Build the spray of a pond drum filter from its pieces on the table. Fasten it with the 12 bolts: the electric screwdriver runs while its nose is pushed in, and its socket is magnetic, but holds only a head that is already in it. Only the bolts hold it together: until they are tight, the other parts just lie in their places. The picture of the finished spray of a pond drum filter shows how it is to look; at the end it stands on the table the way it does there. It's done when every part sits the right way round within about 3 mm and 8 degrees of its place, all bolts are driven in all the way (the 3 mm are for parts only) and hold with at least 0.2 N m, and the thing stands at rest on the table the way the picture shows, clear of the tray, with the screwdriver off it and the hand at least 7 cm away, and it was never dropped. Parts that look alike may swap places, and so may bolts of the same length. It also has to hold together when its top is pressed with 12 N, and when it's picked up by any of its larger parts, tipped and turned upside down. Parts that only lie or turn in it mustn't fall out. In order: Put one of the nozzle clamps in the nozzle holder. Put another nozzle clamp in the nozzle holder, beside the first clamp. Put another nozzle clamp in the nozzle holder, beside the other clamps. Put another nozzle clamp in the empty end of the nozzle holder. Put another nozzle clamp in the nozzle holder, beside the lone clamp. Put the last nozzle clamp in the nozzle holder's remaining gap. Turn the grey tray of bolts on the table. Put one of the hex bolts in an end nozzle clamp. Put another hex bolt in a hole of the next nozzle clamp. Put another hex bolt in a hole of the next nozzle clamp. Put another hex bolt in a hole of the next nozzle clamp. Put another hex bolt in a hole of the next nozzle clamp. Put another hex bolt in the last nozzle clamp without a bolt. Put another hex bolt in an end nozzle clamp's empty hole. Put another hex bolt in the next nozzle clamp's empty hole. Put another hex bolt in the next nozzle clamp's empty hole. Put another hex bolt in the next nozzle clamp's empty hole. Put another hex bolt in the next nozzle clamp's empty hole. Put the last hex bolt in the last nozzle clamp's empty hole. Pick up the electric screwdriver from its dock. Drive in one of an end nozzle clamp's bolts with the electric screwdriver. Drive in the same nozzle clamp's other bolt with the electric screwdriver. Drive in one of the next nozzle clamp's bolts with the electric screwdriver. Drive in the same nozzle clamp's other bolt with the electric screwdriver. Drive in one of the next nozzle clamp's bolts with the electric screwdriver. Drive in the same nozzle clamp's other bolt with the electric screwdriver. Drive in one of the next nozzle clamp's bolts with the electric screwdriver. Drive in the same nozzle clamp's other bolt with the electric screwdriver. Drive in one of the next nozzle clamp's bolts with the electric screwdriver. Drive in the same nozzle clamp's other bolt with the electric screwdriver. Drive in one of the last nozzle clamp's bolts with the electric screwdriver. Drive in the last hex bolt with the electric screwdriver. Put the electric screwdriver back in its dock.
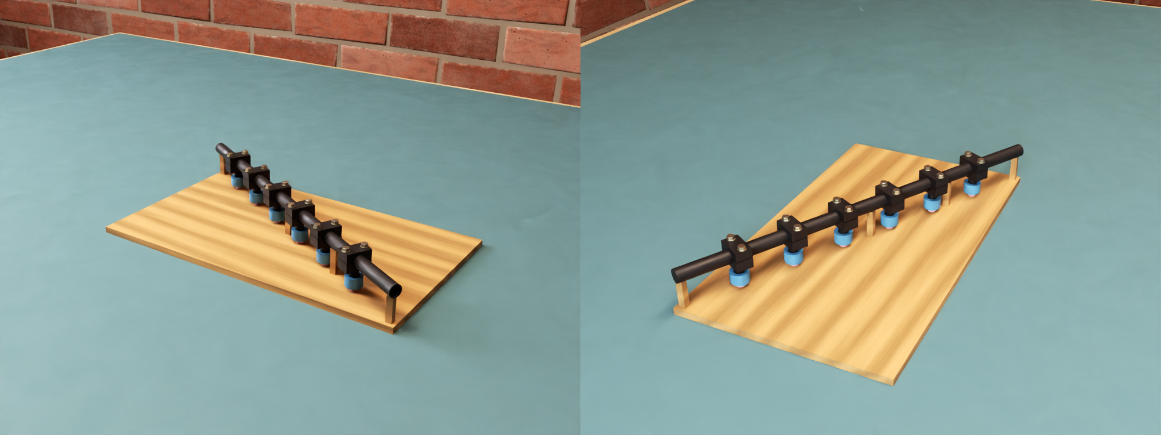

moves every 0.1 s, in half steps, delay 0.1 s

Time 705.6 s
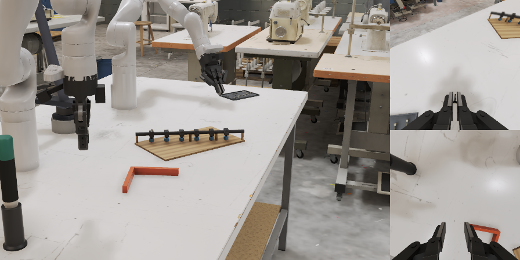C518 R434604536500600499486501599034e403470586 L525628763533578446414501449006e440532848

L469482407521508512500
L469486407521508512500
L465488408520508510500
L463490414520508510500
L462490418520508508500
